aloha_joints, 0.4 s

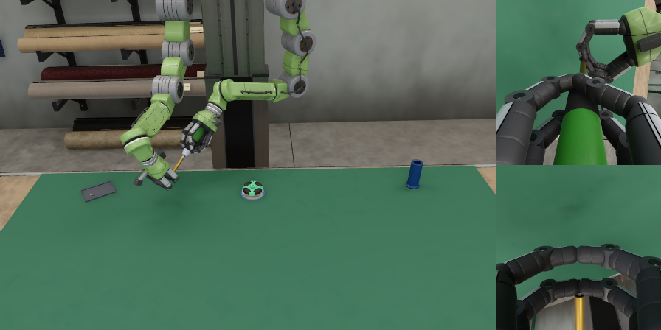R joints 10 9 39 42 127 150 -124, 461 -235 58, -37 20 -91, -58 -81 6, 0, tips 18 -6 129, 18 5 128, -18 7 129, -18 -7 129. L joints -59 -22 16 111 145 64 -15, 365 -159 141, 60 -52 -60, 21 -62 75, 0, tips 21 0 142, 18 -7 146, -18 2 141, -18 10 146. Torso joints 750. Base. Camera 1722 96 963, -83 -3 -55, -1 100 -3
[-1.038, -0.384, 0.282, 1.933, 2.522, 1.122, -0.256, 0.00, 0.021, 0.000, 0.142, 0.018, -0.007, 0.146, -0.018, 0.002, 0.141, -0.018, 0.010, 0.146, 0.183, 0.158, 0.678, 0.731, 2.209, 2.612, -2.165, 0.00, 0.018, -0.006, 0.129, 0.018, 0.005, 0.128, -0.018, 0.007, 0.129, -0.018, -0.007, 0.129, 0.750, 0.000, 0.000, 0.000]

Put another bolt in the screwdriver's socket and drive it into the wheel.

[-1.038, -0.385, 0.283, 1.934, 2.521, 1.124, -0.257, 0.00, 0.018, -0.023, 0.125, 0.018, 0.038, 0.108, -0.018, 0.034, 0.114, -0.018, -0.035, 0.111, 0.165, 0.079, 0.711, 0.838, 2.207, 2.577, -2.120, 0.00, 0.018, -0.002, 0.126, 0.018, -0.003, 0.124, -0.018, -0.003, 0.123, -0.018, 0.003, 0.123, 0.751, 0.000, 0.000, 0.000]
